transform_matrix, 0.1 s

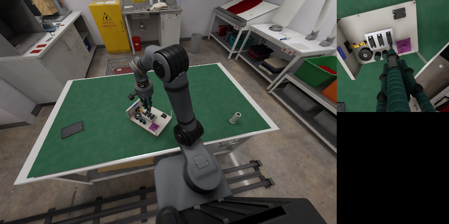R 506 179 184, -1 0 -100, -27 -96 0, 30. Base. Camera 12 153 771, 58 -13 -80, -22 -98 0
matrix: 0.962 -0.273 -0.008 0.506 -0.273 -0.962 0.003 0.179 -0.009 0.000 -1.000 0.184; gripper: 0.030
base: 0.000 0.000 0.000

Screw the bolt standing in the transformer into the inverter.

matrix: 0.962 -0.273 -0.008 0.506 -0.273 -0.962 0.003 0.178 -0.009 0.000 -1.000 0.184; gripper: 0.000
